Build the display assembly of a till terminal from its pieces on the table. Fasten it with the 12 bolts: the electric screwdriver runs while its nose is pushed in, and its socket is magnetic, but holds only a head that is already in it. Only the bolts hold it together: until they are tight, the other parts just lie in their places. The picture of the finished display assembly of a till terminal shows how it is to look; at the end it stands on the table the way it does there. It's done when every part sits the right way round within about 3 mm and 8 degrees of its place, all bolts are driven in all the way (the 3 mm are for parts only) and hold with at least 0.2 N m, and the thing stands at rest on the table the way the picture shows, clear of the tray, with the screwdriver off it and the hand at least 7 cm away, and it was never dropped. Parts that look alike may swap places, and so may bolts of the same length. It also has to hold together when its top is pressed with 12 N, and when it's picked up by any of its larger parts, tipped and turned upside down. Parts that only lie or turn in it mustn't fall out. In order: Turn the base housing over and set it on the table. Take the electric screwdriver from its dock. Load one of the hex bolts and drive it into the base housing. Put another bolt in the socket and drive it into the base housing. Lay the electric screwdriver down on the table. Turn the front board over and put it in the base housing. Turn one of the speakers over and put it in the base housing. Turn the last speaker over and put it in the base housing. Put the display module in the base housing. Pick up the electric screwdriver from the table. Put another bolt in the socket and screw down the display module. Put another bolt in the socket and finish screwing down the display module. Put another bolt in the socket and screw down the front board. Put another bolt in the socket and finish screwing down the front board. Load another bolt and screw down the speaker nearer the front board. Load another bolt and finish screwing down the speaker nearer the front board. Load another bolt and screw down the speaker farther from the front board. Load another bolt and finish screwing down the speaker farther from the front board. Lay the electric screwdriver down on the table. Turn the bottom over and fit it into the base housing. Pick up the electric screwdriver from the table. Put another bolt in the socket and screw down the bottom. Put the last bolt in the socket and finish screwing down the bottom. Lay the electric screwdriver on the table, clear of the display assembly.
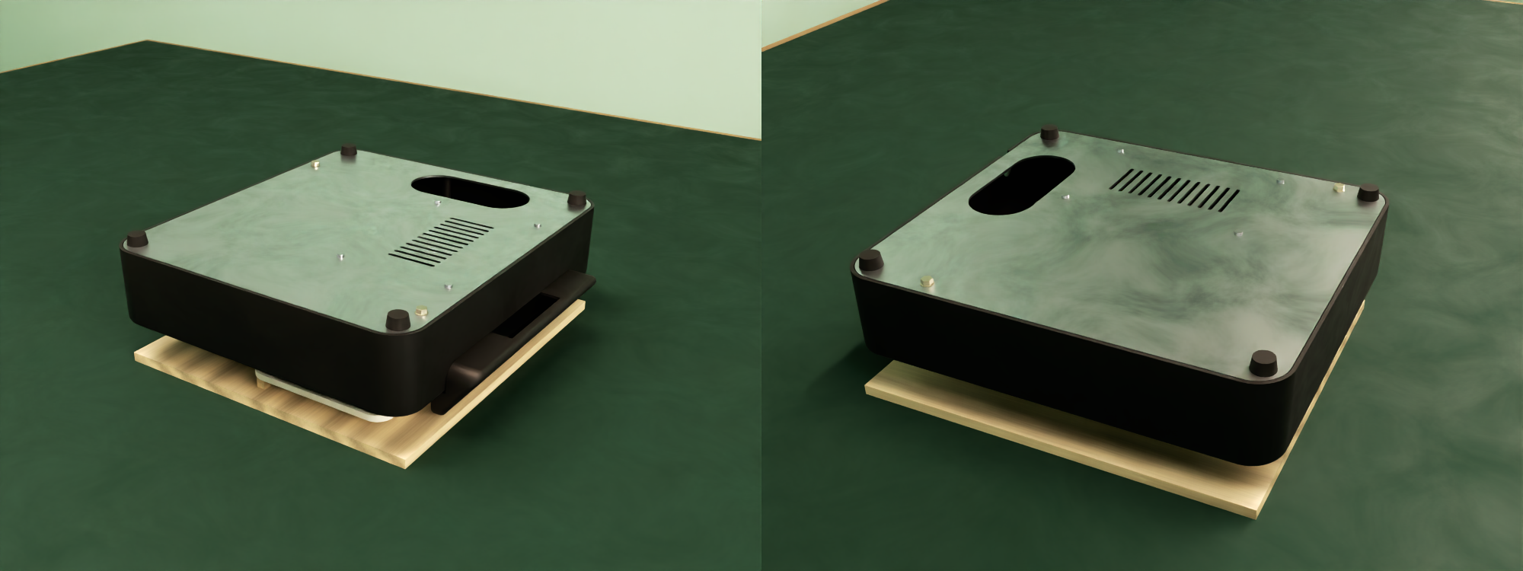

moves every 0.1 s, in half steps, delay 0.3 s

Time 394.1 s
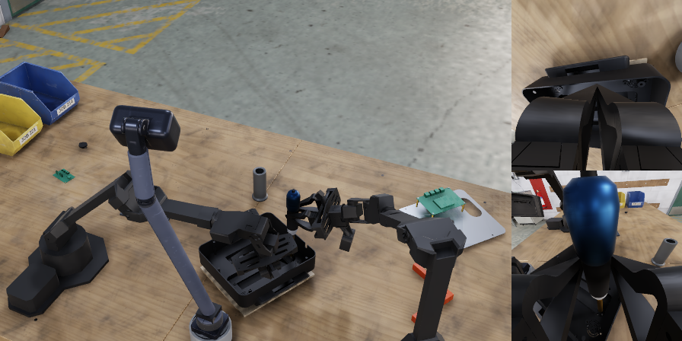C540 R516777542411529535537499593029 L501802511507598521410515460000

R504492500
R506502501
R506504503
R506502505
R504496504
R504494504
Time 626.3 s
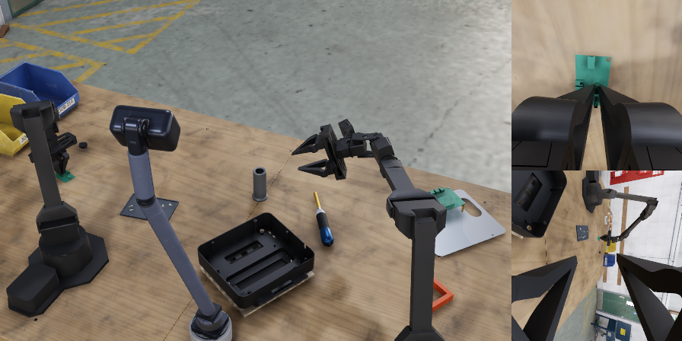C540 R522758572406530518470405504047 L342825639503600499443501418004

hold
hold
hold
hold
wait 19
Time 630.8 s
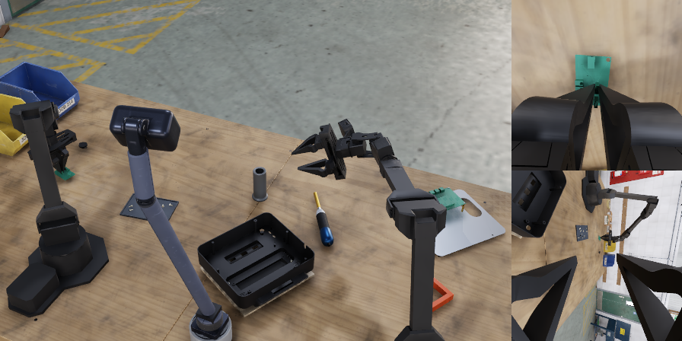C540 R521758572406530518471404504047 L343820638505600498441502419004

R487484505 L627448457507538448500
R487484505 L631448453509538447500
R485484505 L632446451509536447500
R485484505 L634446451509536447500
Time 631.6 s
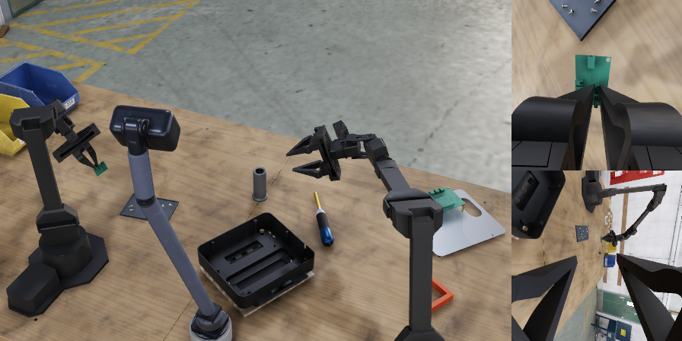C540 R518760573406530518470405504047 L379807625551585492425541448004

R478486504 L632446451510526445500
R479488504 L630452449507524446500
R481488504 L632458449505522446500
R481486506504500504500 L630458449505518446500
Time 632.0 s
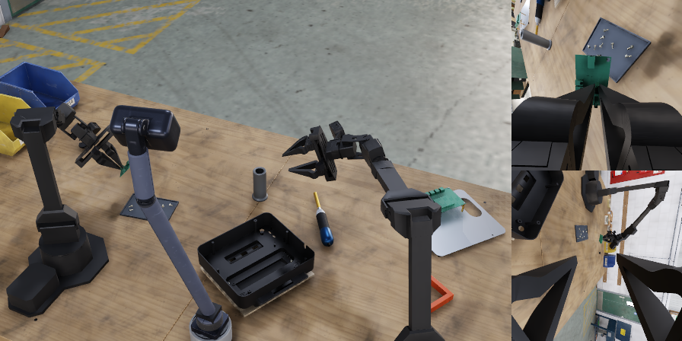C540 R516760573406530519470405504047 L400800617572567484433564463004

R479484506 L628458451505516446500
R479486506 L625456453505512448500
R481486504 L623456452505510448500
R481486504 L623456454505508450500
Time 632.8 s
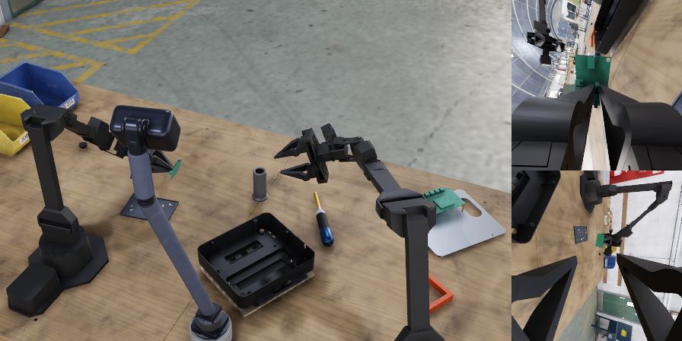C540 R511763574406529518471404505047 L440788601593520471473594480004

R483482504 L621448458506492456500
R483482504 L622446462506490456500
R483482504 L624444464504486458500
R483482504 L624448464504484462500
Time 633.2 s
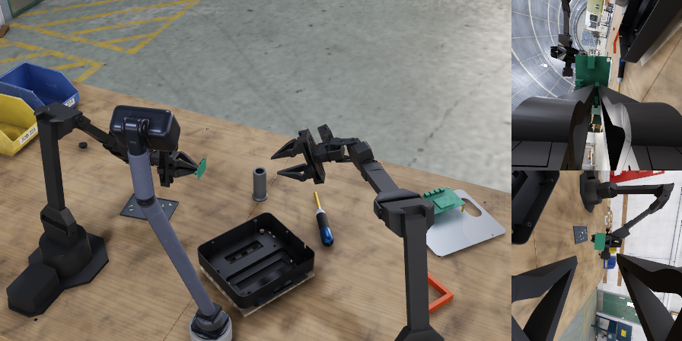C540 R508764574406529518471404505047 L459782594596498471497598482004

R483482504 L624448464504482464500
L614450467503482468500
R489482505 L601454472501484470500
R492482503 L576462484500488476500
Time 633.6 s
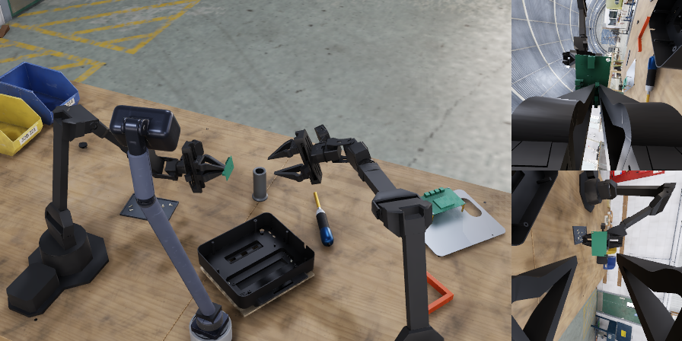C540 R507764575406529518471404505047 L479775586595478477519597485004

L551470491500490482500
R492480503 L528476499
R492482503
R492482503
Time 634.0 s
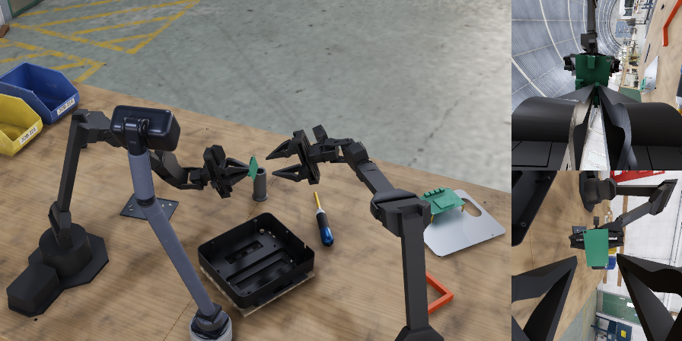C540 R505764575406529518471404505047 L494770581593466484532594487004

R492482503
R492480503
R492480503
R492480503
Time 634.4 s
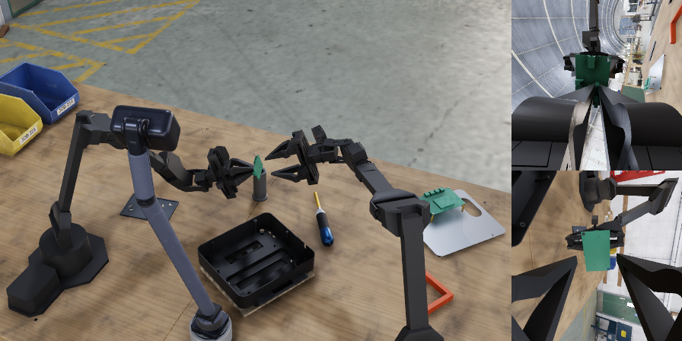C540 R505765575406529518471404505047 L496770581592464486535593487004

hold
hold
hold
hold
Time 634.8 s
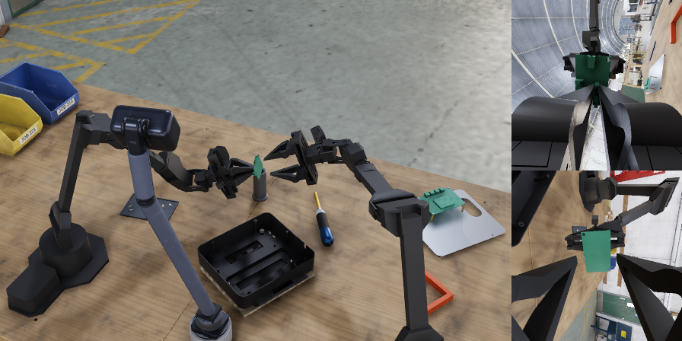C540 R504765576406529518471404505047 L496770581592464486535593487004

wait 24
R494478501
R484482502 L502482500
R473484505506498505500 L500480502
R467486505
R470486503505498507500
R474484503 L498478500
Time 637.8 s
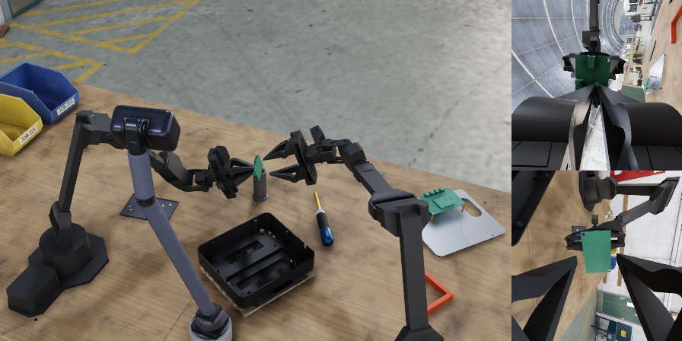C540 R503765576406529518471404505047 L496770581592464486535593488004

R479482506
hold
hold
R496480502504500502500
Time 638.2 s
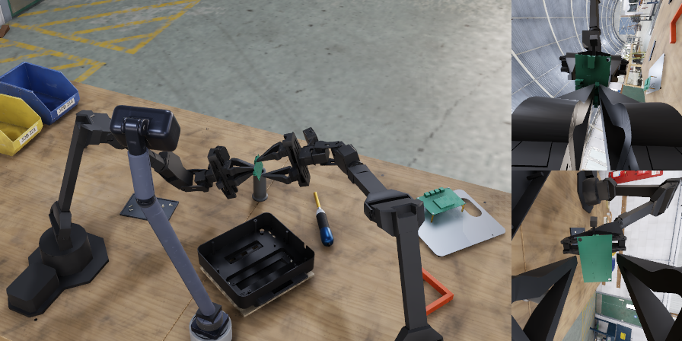C540 R499767576406528517472404505047 L496770581592464486535593488004

R496480502
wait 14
R496480502504500502495
hold
R496480502504500502495
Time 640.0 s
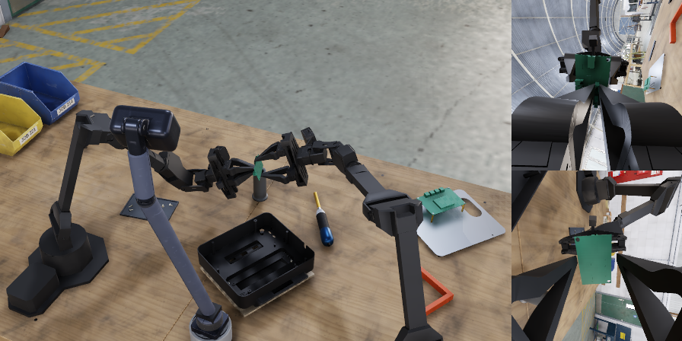C540 R498767577406528518473404504047 L496770581592464486535593488004

hold
R496476500506500503495
hold
hold
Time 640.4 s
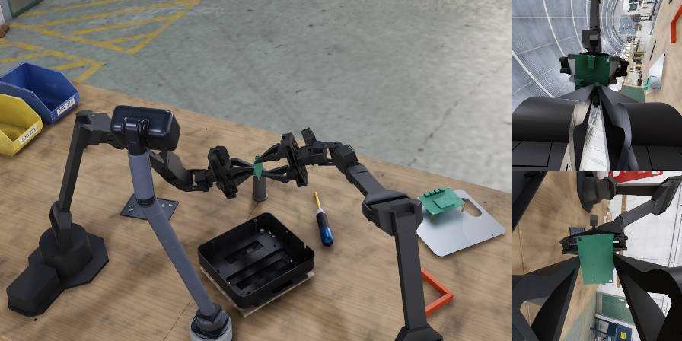C540 R498767577406528518472404505039 L496770581592464486535593488004

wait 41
L500478500
L500478500503500494515
L500476500503500494509
hold
hold
R504468496506498501500 L488478503
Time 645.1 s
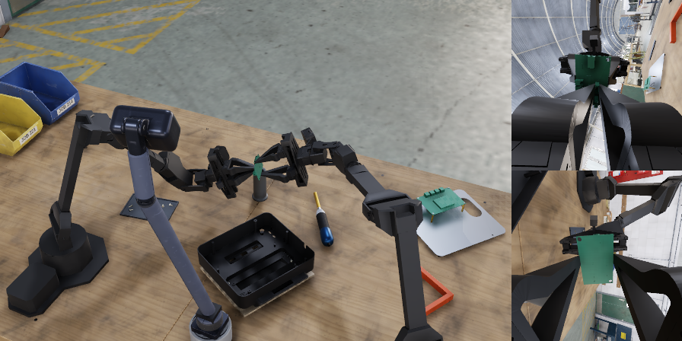C540 R498767577406528518473404505038 L496770581592464487535593488005

R517454490510496499500 L467482505505500492500
R520462484511488489500 L445488510505500494503
R518482480515478475500 L430490521507502495500
R509502471518466458500 L418492532508506497518
R500526460522454442500 L409496543514514501500
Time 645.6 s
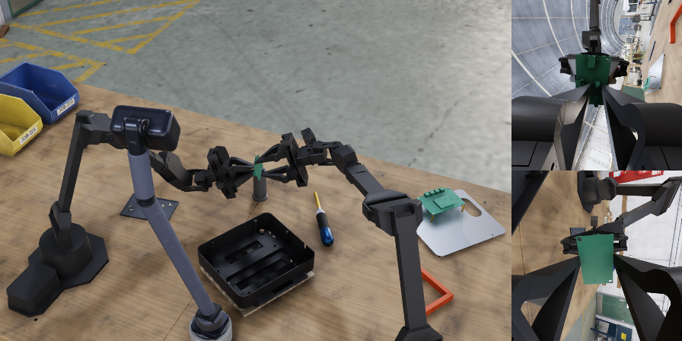C540 R498768576406529516472404505038 L495770581592464486535593487013

R495548451524444424500 L400498556517518506512
R496554445527440410500 L393498565521522508500
R498558443532440401500 L388504569521522512500
R502558446537446395500 L390514571520522516500
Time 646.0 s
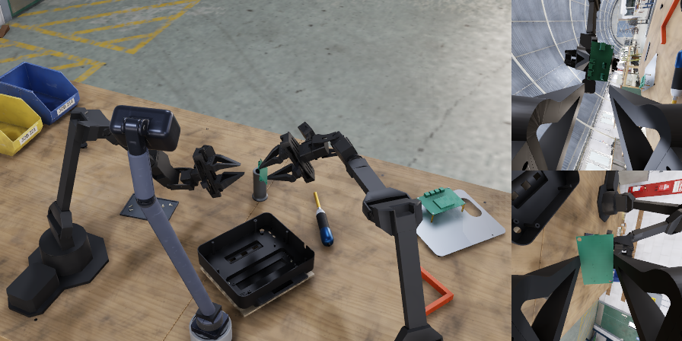C540 R501770573412547505453412494038 L484774586592466482533594489032

R505550450539456397500 L390518573520522520500
R509534455542466404500 L388520573522520522500
R512522463543476416500 L388524573521518526500
R513520475539482432500 L390526575521516530500
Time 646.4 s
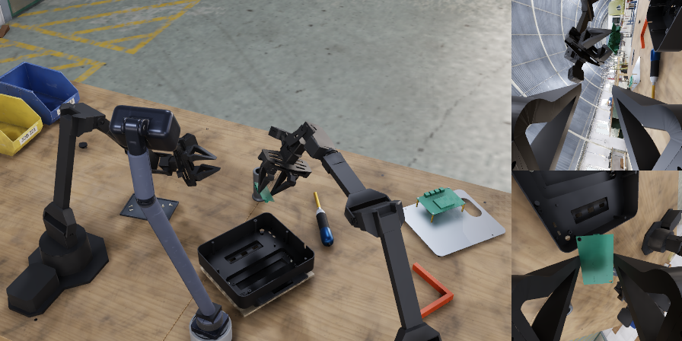C540 R501782564449585490422449463038 L467778597592476469523597493037

R514526485531490449500 L392526575521514532500
R514540497523494468500 L392524577523510534500
R514554505514498481500 L392524577522508536500
R511556509 L390522577520504540500
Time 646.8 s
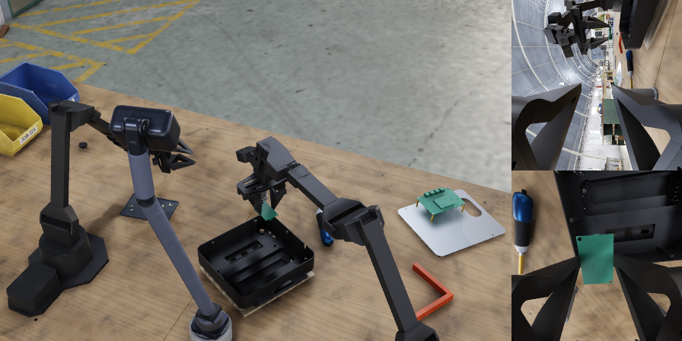C540 R501793556498600502418500443038 L449783609591493459508600501037

R509550511 L388524577520502544500
R507546509 L387524579519498546500
R507530507 L387524579521496546500
R505512507 L387526579521492548500
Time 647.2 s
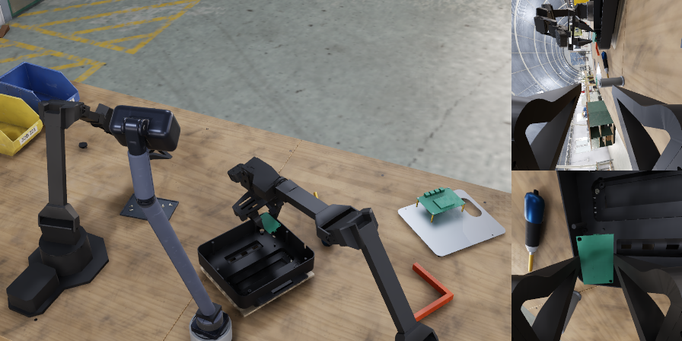C540 R503802556514598511421517442038 L432788621588516455487599511037

L387528581519490550500
L387530583519486552500
L387528585519484554500
L385528587518480556500
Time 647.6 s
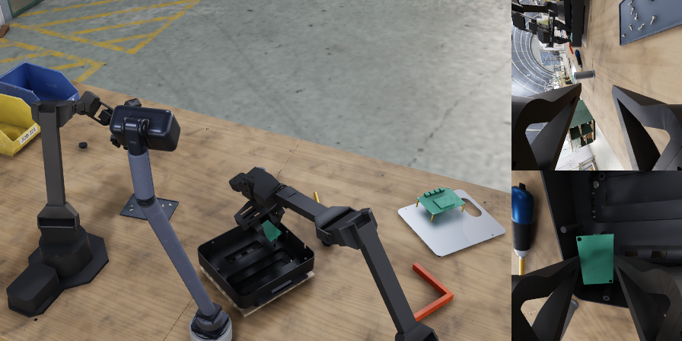C540 R504810556514598511421518441038 L414793633581542459462591519037

L384524589518478556500
L383520586518474556500
L381518586516472558500
L381516586516470558500
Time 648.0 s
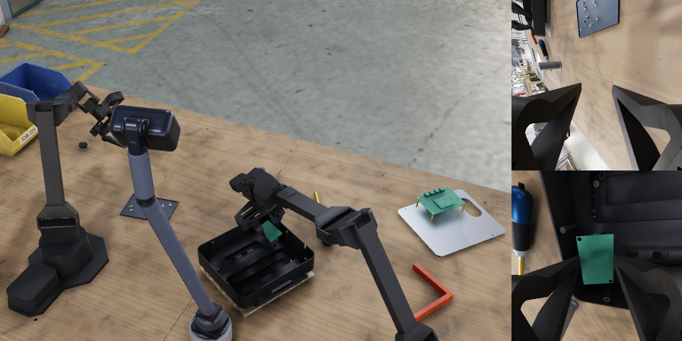C540 R504810556514598511421518441038 L396799646567567469436574521037

L380518588516468560500
L378518590516468560500
L382518588516468558500
L389516581517470554500
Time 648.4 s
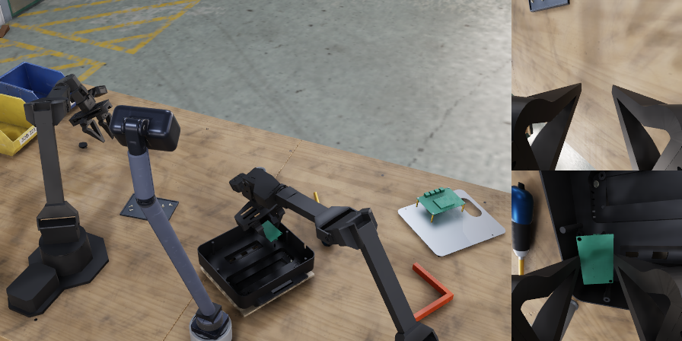C540 R504810556514598511421518441038 L378804658546587483413548513037

L408520569513474546500
L432530553509482533500
L458536536506488521500
L478536518
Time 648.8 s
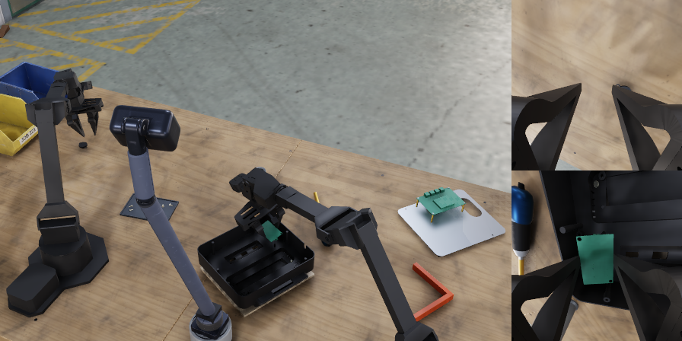C540 R504810556514598511421518441038 L360809671518598494402518498037

L489522509
L496510502
hold
L498496502
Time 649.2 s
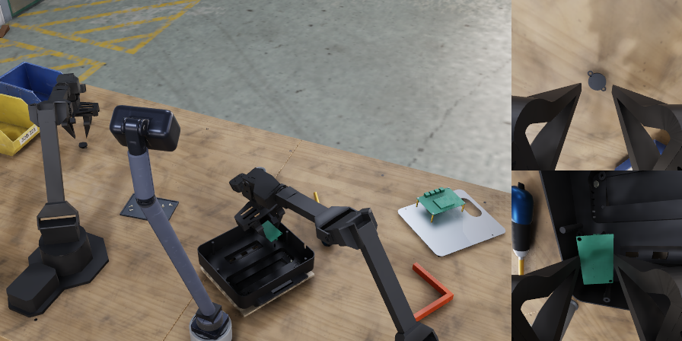C540 R504810556514598511421518441038 L351816677504600497401504489037

hold
hold
hold
hold
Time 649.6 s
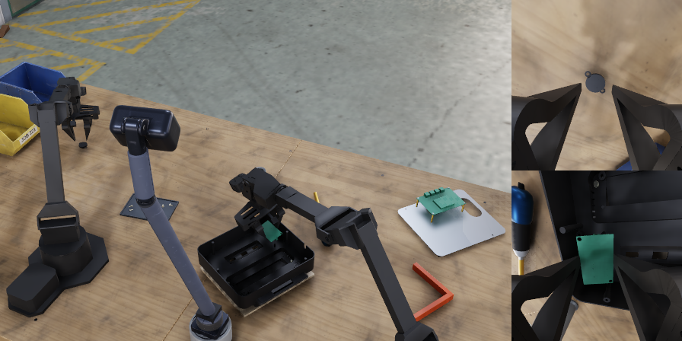C540 R504810556514598511421518441038 L351819677503600498401503489037

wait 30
R501498506
R503508506504502502500
R505516509
R507516509
R507512511
R505506509
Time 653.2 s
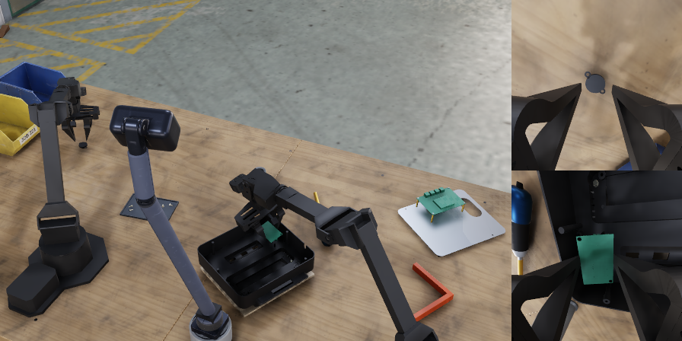C540 R504811556514598511421518441038 L351819677503600498401503489037

R503502506
hold
hold
hold
